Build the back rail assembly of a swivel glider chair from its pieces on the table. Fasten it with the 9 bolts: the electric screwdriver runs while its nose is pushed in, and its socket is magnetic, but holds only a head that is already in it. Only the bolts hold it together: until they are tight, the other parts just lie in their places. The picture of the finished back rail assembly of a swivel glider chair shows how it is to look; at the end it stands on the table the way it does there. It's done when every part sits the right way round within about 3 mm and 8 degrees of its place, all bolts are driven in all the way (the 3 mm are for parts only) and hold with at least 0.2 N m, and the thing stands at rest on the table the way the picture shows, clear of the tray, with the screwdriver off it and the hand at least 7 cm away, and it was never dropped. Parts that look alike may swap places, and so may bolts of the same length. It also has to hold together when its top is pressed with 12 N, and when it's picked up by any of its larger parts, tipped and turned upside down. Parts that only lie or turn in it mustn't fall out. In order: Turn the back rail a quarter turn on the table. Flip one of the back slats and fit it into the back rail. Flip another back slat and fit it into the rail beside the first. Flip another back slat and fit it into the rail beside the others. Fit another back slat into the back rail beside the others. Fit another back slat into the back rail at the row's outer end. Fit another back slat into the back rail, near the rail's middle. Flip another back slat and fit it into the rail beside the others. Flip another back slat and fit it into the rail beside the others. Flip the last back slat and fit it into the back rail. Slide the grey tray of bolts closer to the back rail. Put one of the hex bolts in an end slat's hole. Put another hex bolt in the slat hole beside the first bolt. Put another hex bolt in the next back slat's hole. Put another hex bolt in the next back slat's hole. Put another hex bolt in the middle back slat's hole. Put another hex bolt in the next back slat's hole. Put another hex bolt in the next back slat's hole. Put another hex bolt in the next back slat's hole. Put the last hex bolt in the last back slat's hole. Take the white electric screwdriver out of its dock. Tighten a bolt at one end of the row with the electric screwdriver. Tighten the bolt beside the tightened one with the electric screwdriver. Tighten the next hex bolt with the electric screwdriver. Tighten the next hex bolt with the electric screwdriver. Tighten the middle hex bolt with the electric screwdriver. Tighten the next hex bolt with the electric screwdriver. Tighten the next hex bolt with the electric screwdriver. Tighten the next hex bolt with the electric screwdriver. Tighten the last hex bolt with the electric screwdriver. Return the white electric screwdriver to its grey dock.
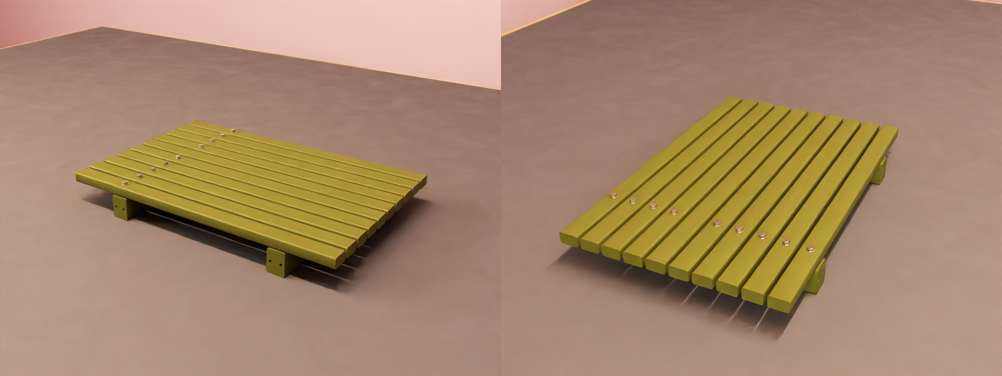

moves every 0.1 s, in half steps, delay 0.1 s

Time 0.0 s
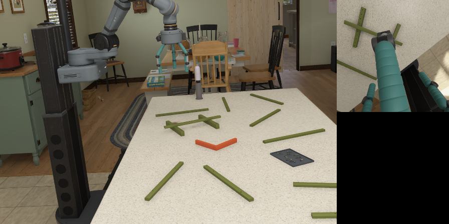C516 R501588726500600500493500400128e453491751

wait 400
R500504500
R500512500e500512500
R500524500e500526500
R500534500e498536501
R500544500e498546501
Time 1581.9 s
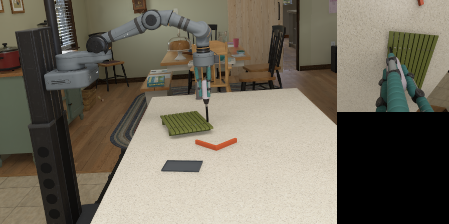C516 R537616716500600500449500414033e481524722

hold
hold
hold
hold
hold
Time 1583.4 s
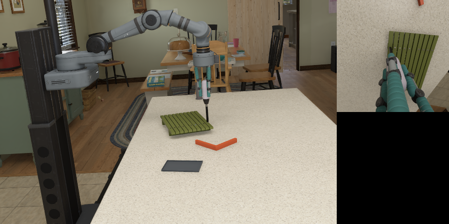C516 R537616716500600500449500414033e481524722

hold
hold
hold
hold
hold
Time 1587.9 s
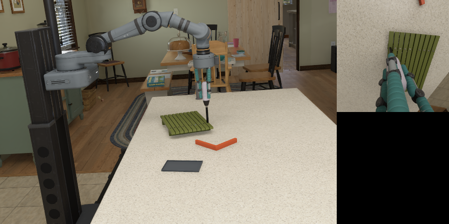C516 R537618716500600500449500414033e482526722

R500516500
hold
hold
hold
hold
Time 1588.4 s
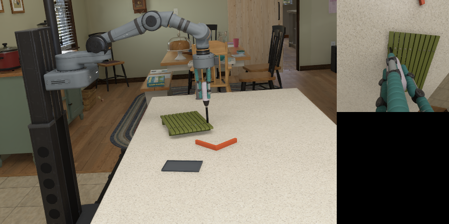C516 R537618716500600500449500414033e482526722

hold
hold
hold
R502516499
hold
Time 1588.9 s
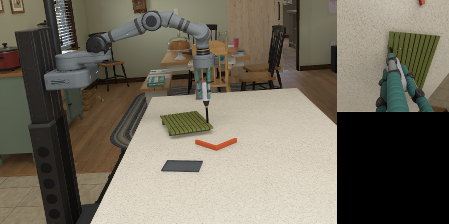C516 R537618716500600500449500414033e482526722

hold
hold
hold
hold
hold
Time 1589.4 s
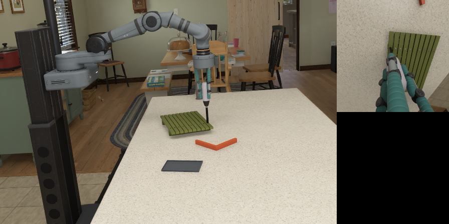C516 R537618716500600500449500414033e482526722

hold
hold
R500514500
R500516500
hold
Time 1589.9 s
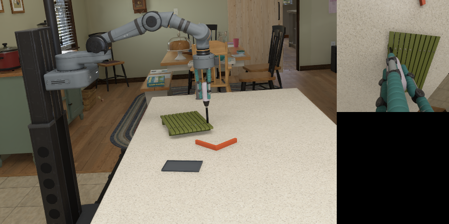C516 R537618716500600500449500414033e482526722

hold
hold
hold
R500514500
hold
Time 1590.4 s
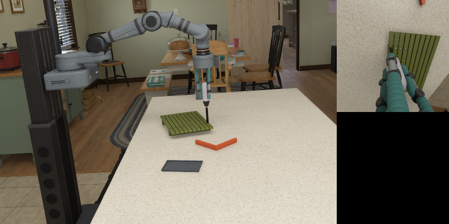C516 R537618716500600500449500414033e482526722

hold
R502516499
hold
hold
hold
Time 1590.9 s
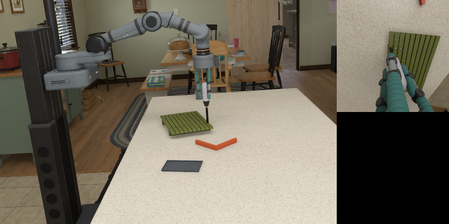C516 R537618716500600500449500414033e482526722

R500514500
hold
R500516500
hold
hold
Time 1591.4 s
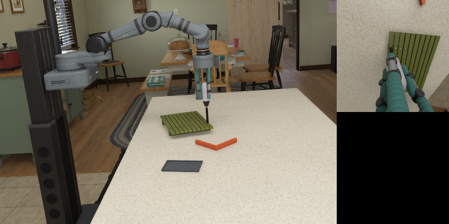C516 R537618716500600500449500414033e482526722

hold
hold
hold
hold
hold
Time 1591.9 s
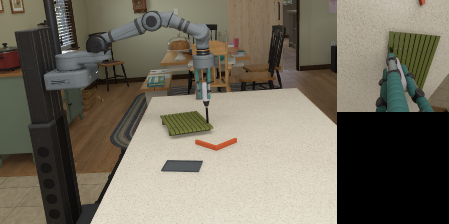C516 R537618716500600500449500414033e482526722

hold
hold
hold
hold
hold
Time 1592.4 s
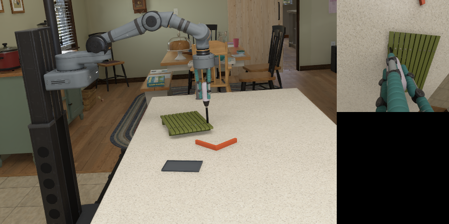C516 R537618716500600500449500414033e482526722

hold
hold
hold
hold
hold
